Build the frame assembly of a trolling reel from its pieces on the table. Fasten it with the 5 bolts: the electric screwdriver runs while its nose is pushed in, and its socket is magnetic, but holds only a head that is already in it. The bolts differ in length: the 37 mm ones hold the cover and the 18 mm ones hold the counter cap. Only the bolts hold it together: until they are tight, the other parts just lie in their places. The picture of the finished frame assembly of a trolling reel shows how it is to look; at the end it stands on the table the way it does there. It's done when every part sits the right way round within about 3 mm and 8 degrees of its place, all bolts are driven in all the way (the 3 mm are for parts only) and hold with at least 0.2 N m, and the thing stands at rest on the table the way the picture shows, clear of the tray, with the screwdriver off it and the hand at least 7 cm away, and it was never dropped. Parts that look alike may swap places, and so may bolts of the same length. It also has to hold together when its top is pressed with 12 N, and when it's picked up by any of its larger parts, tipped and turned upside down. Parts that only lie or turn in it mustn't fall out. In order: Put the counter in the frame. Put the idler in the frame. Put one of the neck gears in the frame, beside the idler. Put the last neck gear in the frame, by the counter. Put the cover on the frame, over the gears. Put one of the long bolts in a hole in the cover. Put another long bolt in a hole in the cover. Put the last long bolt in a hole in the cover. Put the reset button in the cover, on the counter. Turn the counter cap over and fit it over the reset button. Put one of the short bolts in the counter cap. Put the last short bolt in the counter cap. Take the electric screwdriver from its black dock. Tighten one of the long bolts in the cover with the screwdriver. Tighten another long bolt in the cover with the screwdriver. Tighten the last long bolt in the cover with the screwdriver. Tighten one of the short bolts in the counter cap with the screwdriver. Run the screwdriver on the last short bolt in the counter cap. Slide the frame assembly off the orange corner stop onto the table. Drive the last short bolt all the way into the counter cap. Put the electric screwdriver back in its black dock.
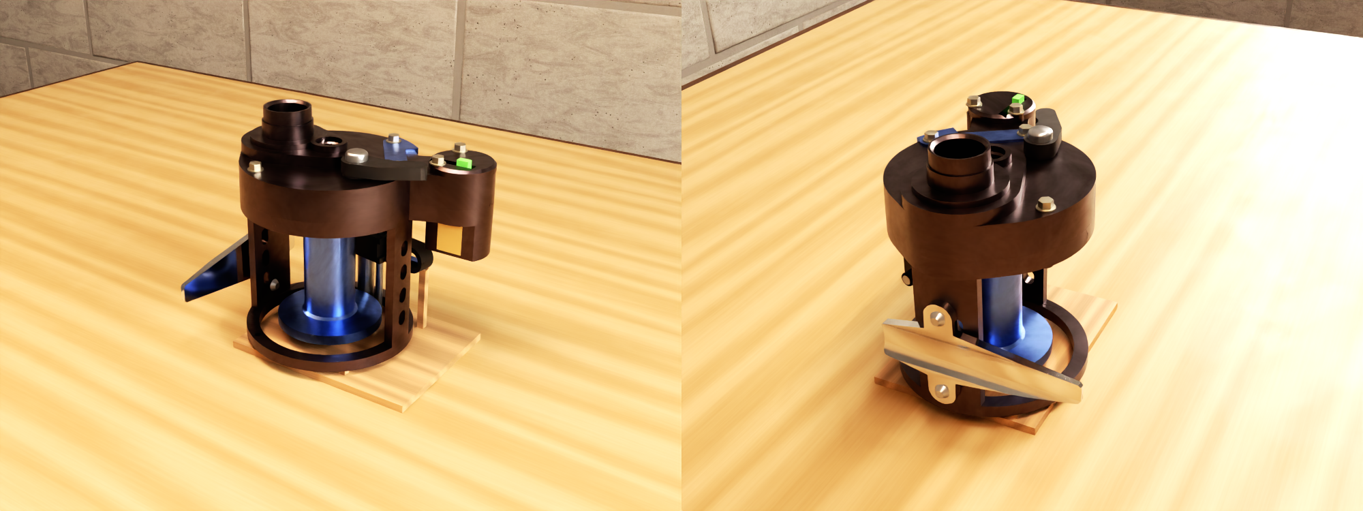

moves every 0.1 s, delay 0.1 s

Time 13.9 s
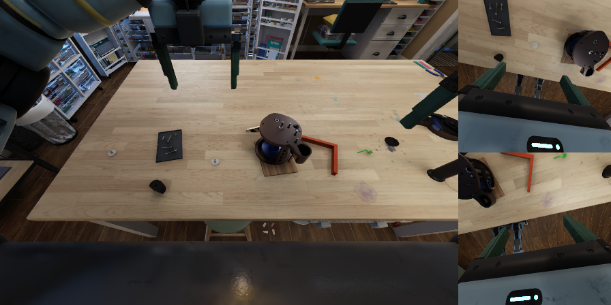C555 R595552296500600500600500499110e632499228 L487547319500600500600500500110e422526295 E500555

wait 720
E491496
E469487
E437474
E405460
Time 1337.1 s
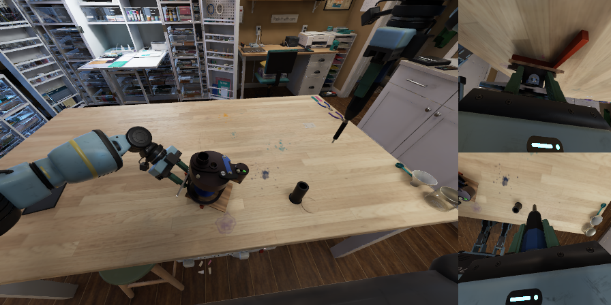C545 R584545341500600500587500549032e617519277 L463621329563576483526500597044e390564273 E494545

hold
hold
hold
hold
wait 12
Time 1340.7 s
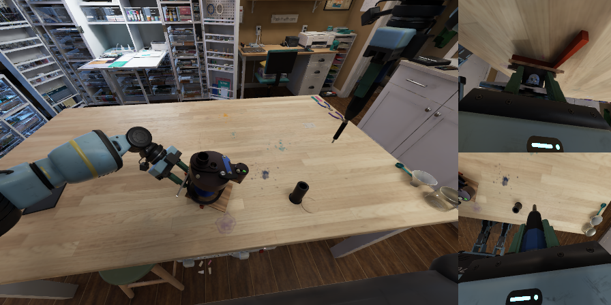C545 R584545341500600500587500549032e617519277 L463621329564575483526500597044e390565273 E494545

L501501500
L502500499500500499500
L504499499
L505500498
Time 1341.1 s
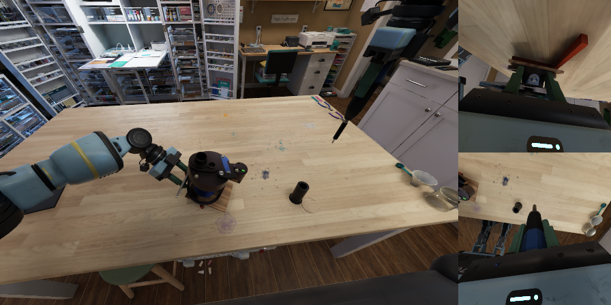C545 R585545341500600500587500549032e617519277 L463622329564575483526500597044e391565273 E494545

L507500498
L508500497
L509500497
L508500497
hold
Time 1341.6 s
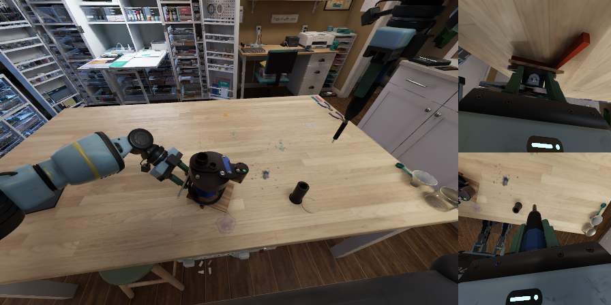C545 R585545341500600500587500549032e617519277 L464622329564575483526500597044e391565273 E494545

L508500497
hold
L506499497
hold
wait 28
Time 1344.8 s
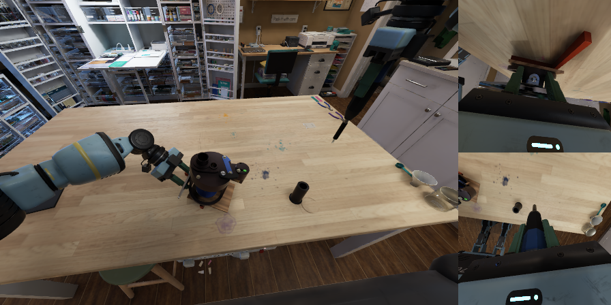C545 R585545341500600500587500549032e617519277 L464623329564575483525500597044e391565273 E494545

hold
hold
hold
hold
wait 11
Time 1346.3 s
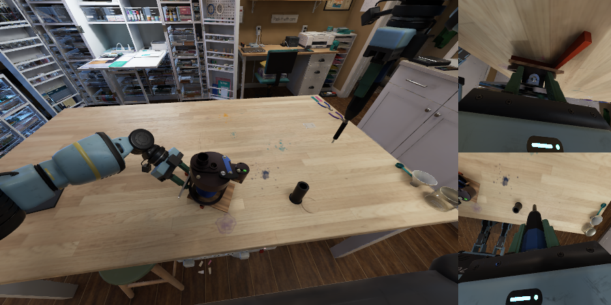C545 R585545341500600500587500549032e617519277 L464623329564575483525500597044e391565273 E494545

hold
hold
hold
hold
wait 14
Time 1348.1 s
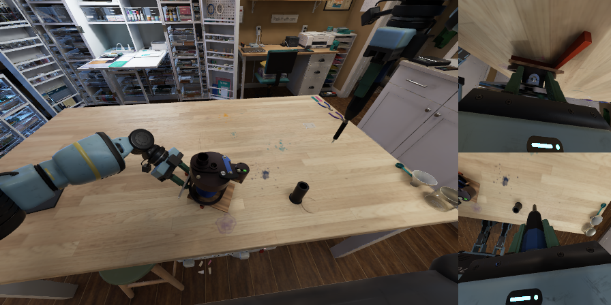C545 R585545341500600500587500549032e617519277 L464623329564575483525500597044e391565273 E494545

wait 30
L506499497
L507499497
L508500497
L509500497499500498500
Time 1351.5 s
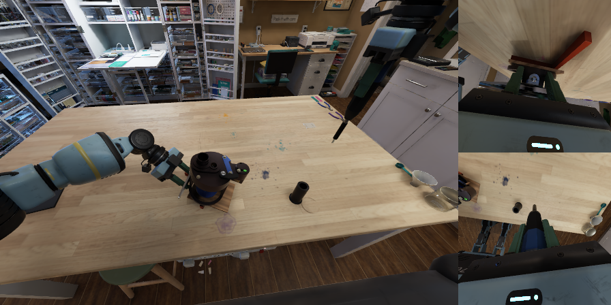C545 R585545341500600500587500549032e617519277 L465623329564575483525500597044e391566273 E494545

L508500497
L508500496499501498500
L511501496
L512500496499501498500
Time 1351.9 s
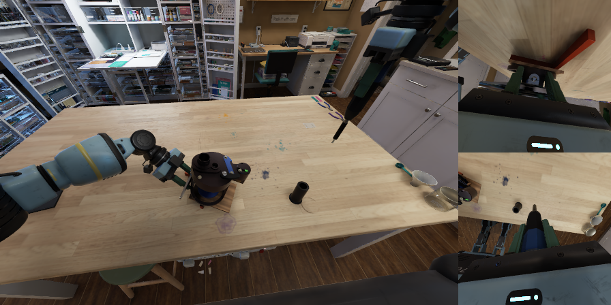C545 R585545341500600500587500549032e617519277 L467623328565574483525500597044e392567273 E494545

L511500495499500498500
L510500495499500497500
L510500496
L511500496
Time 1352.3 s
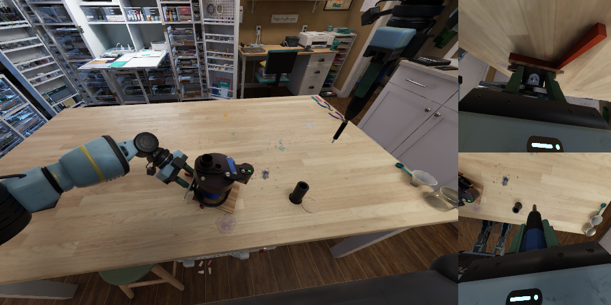C545 R585545341500600500587500549032e617519277 L469624328566573483525500597044e393568273 E494545

L511499496499501498500
L510499496
L510499497499501498500
L510499497
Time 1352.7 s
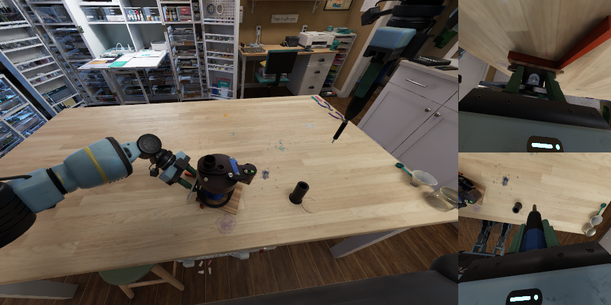C545 R585545341500600500587500549032e617519277 L472625327567572482525500597044e394569274 E494545

L510498496499501498500
L510498496
L510499496499501497500e504502502
L509499496
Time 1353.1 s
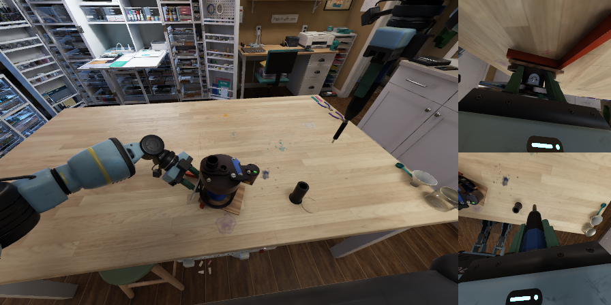C545 R585545341500600500587500549032e617519277 L475625327568571482525500597044e395569274 E494545

L508498496
L507498496
L508499496
hold
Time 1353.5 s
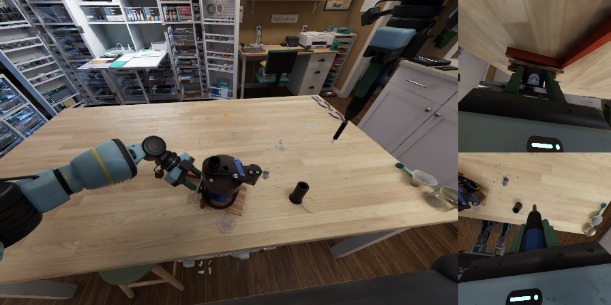C545 R585545341500600500587500549032e617519277 L476625326568571482525500597044e395569274 E494545

hold
hold
hold
hold
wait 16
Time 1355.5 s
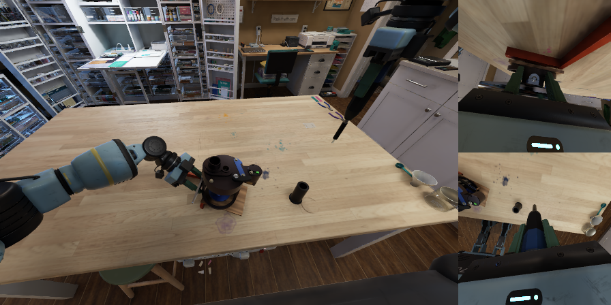C545 R585545341500600500587500549032e617519277 L476626326568571482525500597044e395569274 E494545

hold
hold
hold
hold
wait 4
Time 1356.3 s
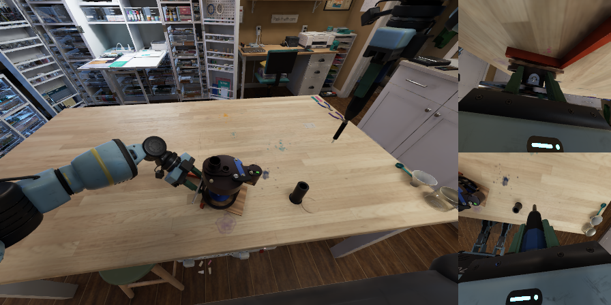C545 R585545341500600500587500549032e617519277 L476626326568571482525500597044e395569274 E494545

hold
hold
hold
hold
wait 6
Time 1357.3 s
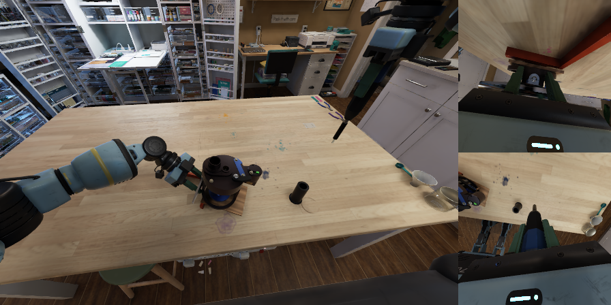C545 R585545341500600500587500549032e617519277 L476626326568571482525500597044e395569274 E494545

hold
hold
hold
hold
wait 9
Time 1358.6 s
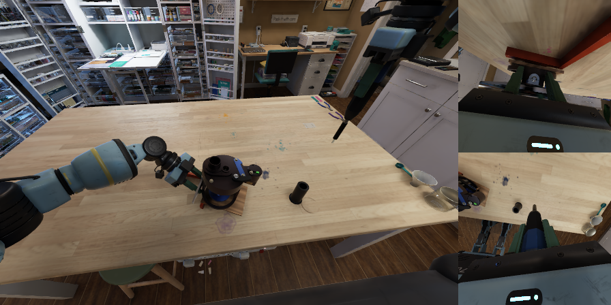C545 R585545341500600500587500549032e617519277 L476626326568571482525500597044e395569274 E494545

hold
hold
hold
hold
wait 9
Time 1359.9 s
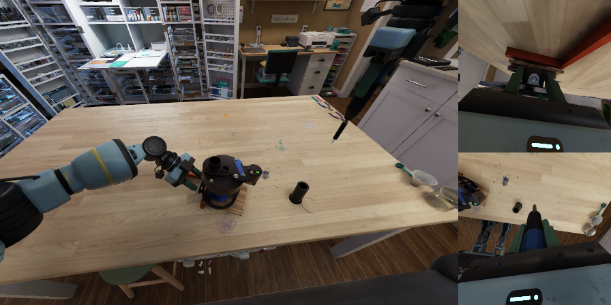C545 R585545341500600500587500549032e617519277 L476626326568571482525500597044e395569274 E494545

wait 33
L506499496
L507499496
L508499496499501498500
L508498496
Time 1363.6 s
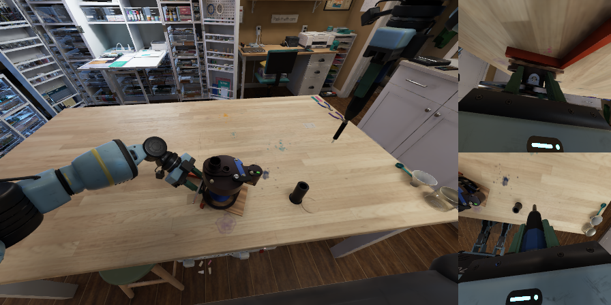C545 R585545341500600500587500549032e617519277 L477626326569570482525500597044e396570274 E494545

L509499496
L510499496499500498500
L511499496
L512499495500501498500
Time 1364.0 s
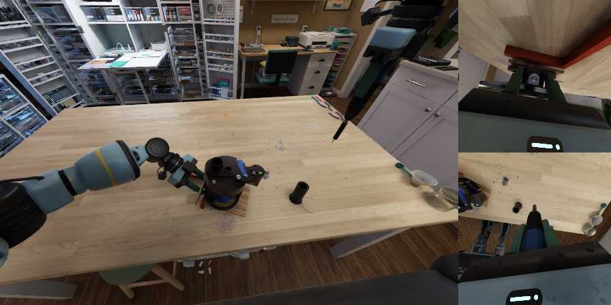C545 R585545341500600500587500549032e617519277 L479626325570569482525501597044e396571274 E494545

L512499495500501498500
L511499495
L511498496500501498500
L512498496
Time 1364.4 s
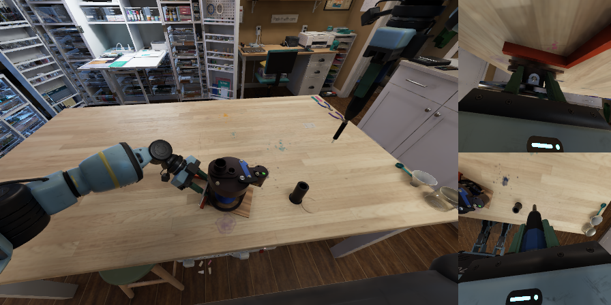C545 R585545341500600500587500549032e617519277 L482627324570569481525500597044e397572275 E494545

L512498496
L511497495
L511498495499500498500
L511498496
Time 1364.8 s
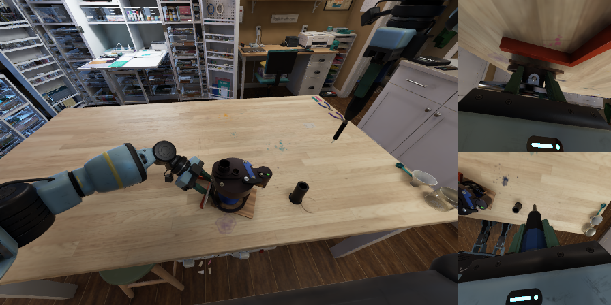C545 R584545341500600500587500549032e617519277 L486627323570569481525500597044e399572275 E494545

L510497496e506502503
L510497496499501498500
L510498496e505502502
L509498496
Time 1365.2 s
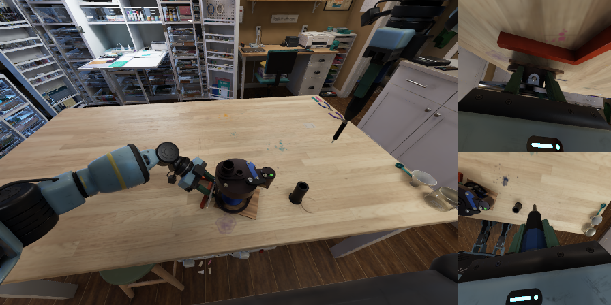C545 R584545341500600500587500549032e617519277 L488628323571568481525501597044e400573276 E494545

L507497497
L506497497
L506497496
hold
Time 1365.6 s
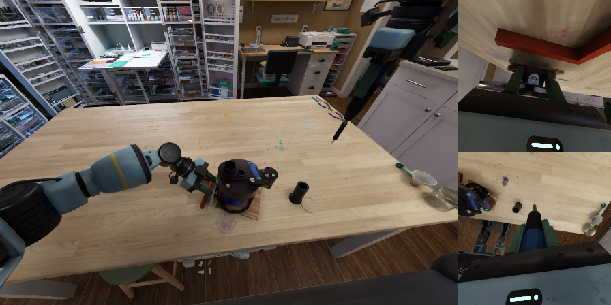C545 R585545341500600500587500549032e617519277 L490628323571568481525501597044e401573276 E494545

L506496497
L505496497
hold
hold
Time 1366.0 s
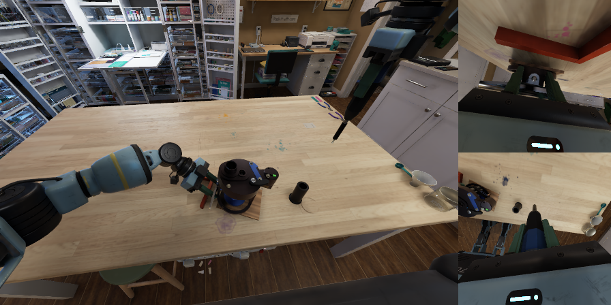C545 R585545341500600500587500549032e617519277 L490628322571568481525501597044e401573276 E494545

hold
hold
hold
hold
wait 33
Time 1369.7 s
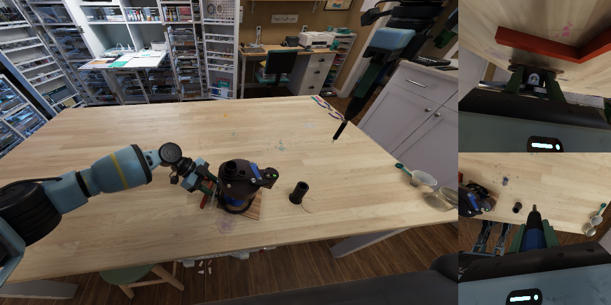C545 R584545341500600500587500549032e617519277 L490628322571568481525501597044e401573276 E494545

hold
hold
hold
hold
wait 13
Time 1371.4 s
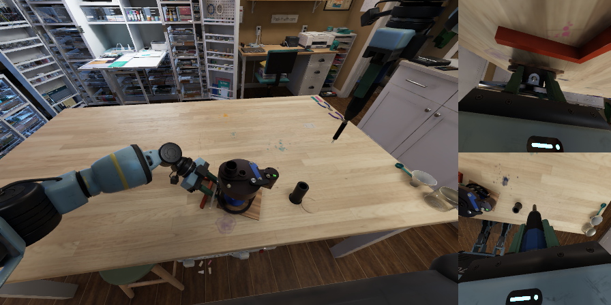C545 R584545341500600500587500549032e617519277 L490628322571568481525501597044e401573276 E494545

hold
hold
hold
hold
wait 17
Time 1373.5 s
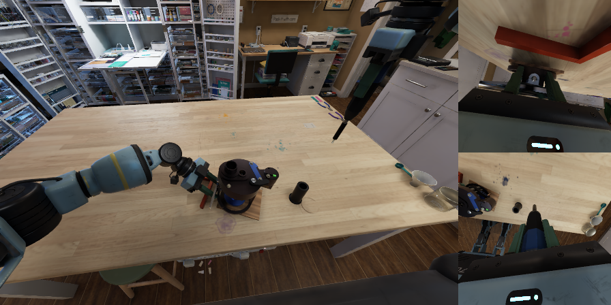C545 R584545341500600500587500549032e617519277 L490628322571568481525501597044e401573276 E494545

hold
hold
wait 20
L504498497
L503499497500501497500
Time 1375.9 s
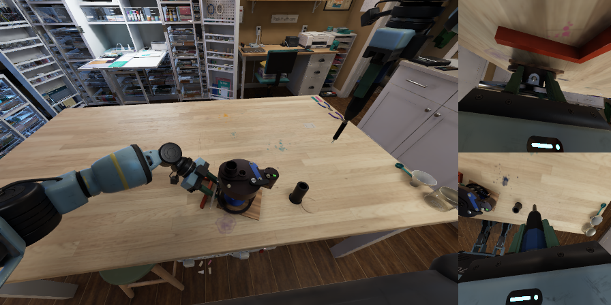C545 R584545341500600500587500549032e617519277 L490628322571568481525501597044e401573276 E494545

L503499498
L502500498499501497500
L502500498
L501501498499500497500
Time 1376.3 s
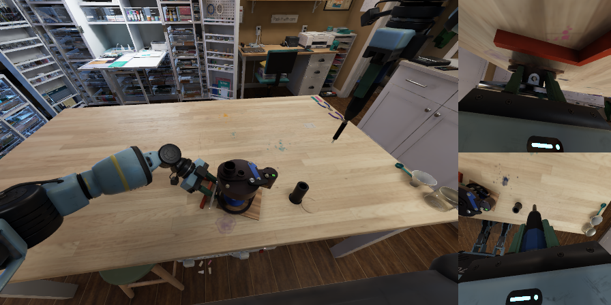C545 R584545341500600500587500549032e617519277 L490629322573566480525501597044e401575276 E494545

L501501498499500496500
L500501499
L500500499499501497500
L500500499499501497500
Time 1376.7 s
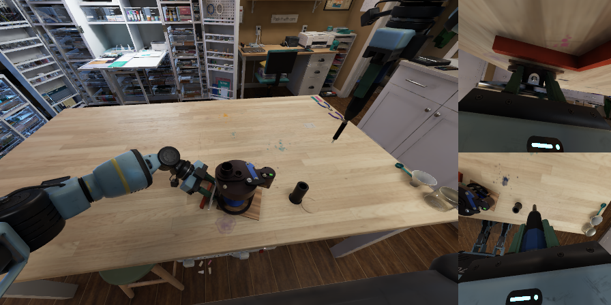C545 R584545341500600500587500549032e617519277 L489631322575563480525501597044e401577275 E494545

L500500499499501497500
L500500499
L500500499500500498500
L499499499500500497500
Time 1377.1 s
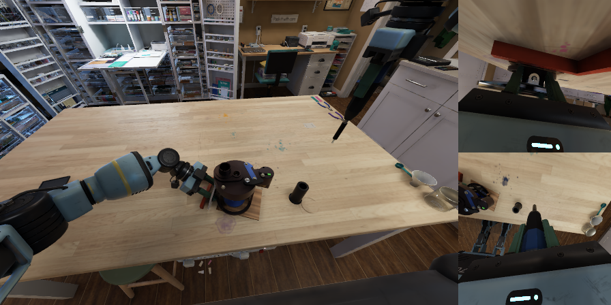C545 R584545341500600500587500549032e617519277 L489632322577561479526501597044e401579274 E494545

L499499499e501502500
L500498499500500498500
L500498499500500498500
L500499499
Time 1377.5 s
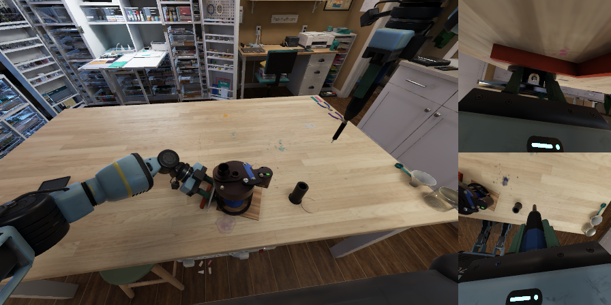C545 R584545341500600500587500549032e617519277 L489633323578559479526501597044e402580274 E494545

L499499499499500498500
hold
L499500499500500498500
hold
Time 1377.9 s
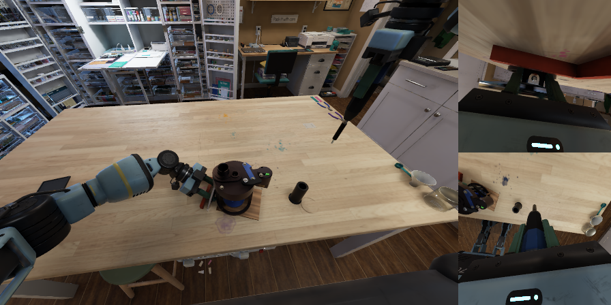C545 R584545341500600500587500549032e617519277 L489633323579558479525500597044e402581274 E494545

L498501499
L498501500500500499500
L498502500
hold
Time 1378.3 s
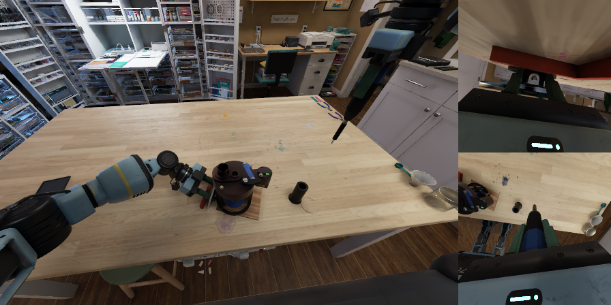C545 R584545341500600500587500549032e617519278 L489633323580556479526500597044e402581274 E494545

hold
hold
hold
hold
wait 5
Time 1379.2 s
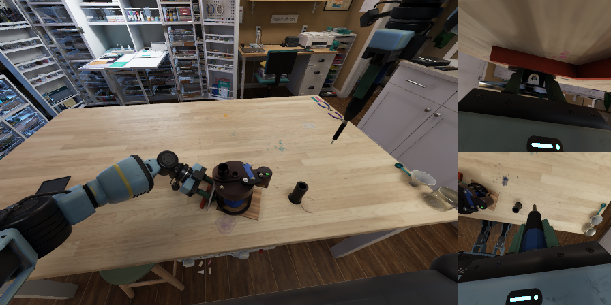C545 R584545341500600500587500549032e617519277 L489633323580556479526500597044e402581274 E494545

hold
hold
hold
hold
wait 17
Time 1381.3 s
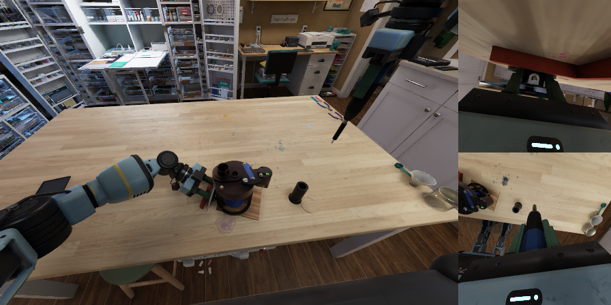C545 R584545341500600500587500549032e617519277 L489633323580556479526500597044e402581274 E494545

hold
hold
hold
hold
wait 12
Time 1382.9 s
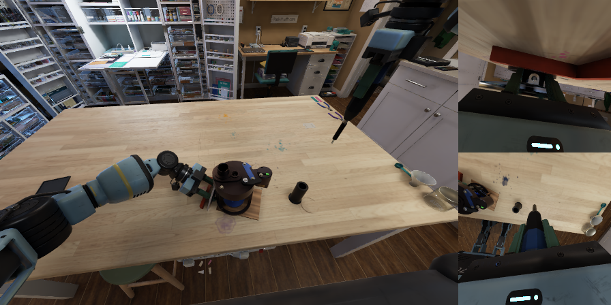C545 R584545341500600500587500549032e617519277 L489633323580556479526500597044e402581274 E494545

hold
hold
hold
hold
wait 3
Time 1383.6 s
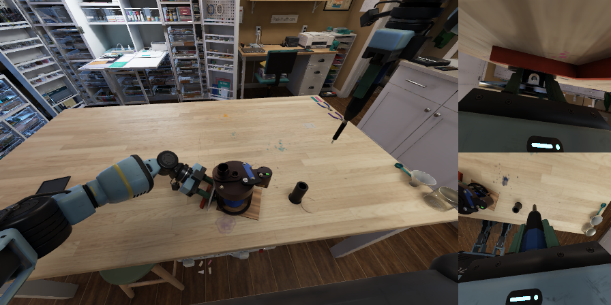C545 R584545341500600500587500549032e617519277 L489633323580556479526500597044e402581274 E494545

hold
hold
hold
hold
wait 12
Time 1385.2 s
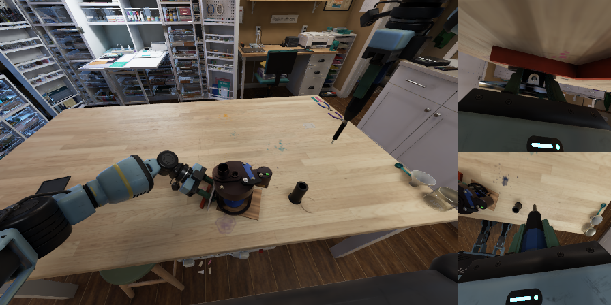C545 R584545341500600500587500549032e617519277 L489633323580556479526500597044e402581274 E494545

hold
hold
hold
hold
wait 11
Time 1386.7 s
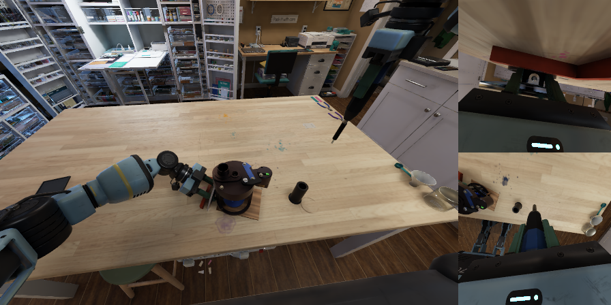C545 R584545341500600500587500549032e617519277 L489633323580556479526500597044e402581274 E494545

hold
hold
hold
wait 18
L499506499500500500518
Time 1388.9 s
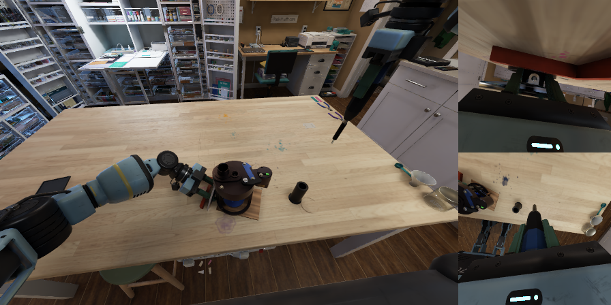C545 R584545341500600500587500549032e617519277 L489633323580556479526500597044e402581274 E494545

hold
hold
hold
hold
L500500500
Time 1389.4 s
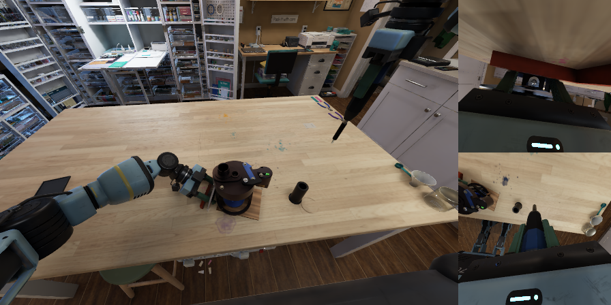C545 R584545341500600500587500549032e617519277 L489635323580556479526501597062e402582273 E494545

L499499500
L494496502
L489493503
L487491503
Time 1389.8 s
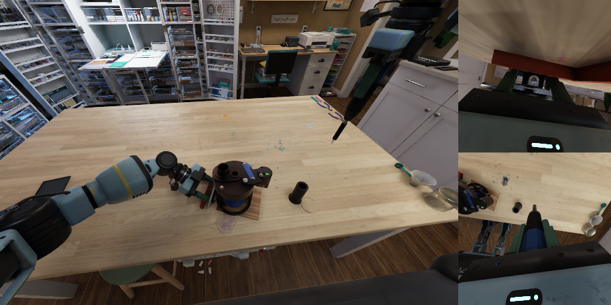C545 R584545341500600500587500549032e617519277 L486633323580556479525500597062e401581273 E494545

L486490503
L484488504e490490501
L483485504500500500505
L485476504
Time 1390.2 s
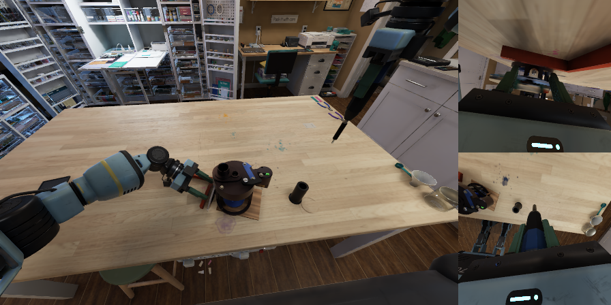C545 R585545341500600500587500549032e617519277 L479627325580557479525500597064e396577272 E494545

L490465504500501500516
L495458501
L500454499500500500510
L500454498e490476501
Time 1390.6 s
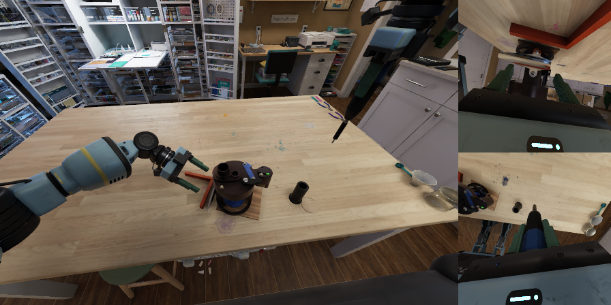C545 R584545341500600500587500549032e617519277 L477610325580557479526500597090e392569272 E494545

L501455499
L506457504
L513460508
L522467512
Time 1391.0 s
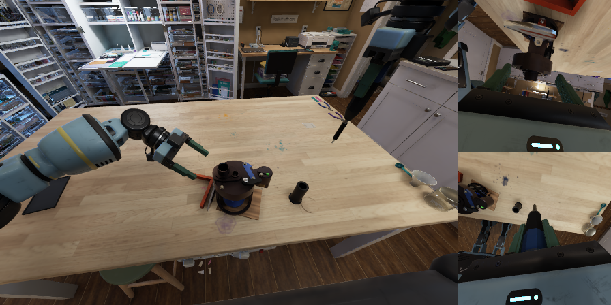C545 R584545341500600500587500549032e617519277 L480591327580557479526500597090e392560275 E494545

L527477514
L524486512
L517492509
L508497505
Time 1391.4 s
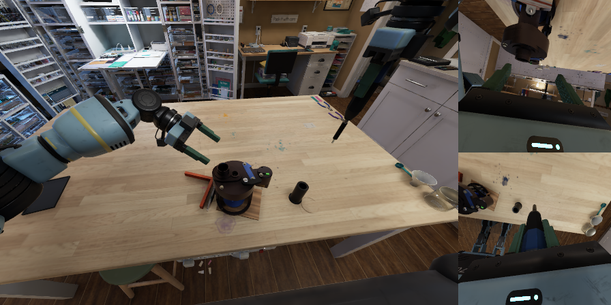C545 R584545341500600500587500549032e617519277 L490584332580557478526501597090e401557281 E494545

hold
L500500500
hold
hold
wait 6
